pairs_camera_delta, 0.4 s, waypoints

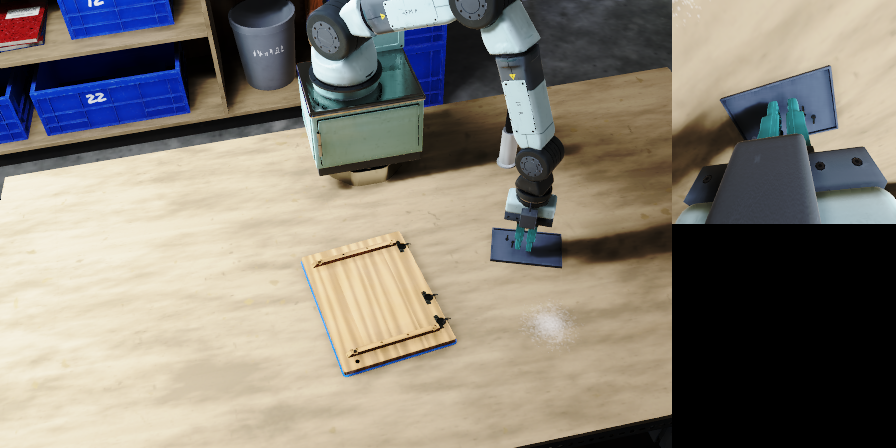R 397 38 1522, 4 74 67, -95 -18 26, 11. Camera 1173, -6 -70 -71

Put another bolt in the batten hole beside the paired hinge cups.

position x=-13 y=+0 z=+9 rotation rx=+2.3 ry=+1.2 rz=+0.4
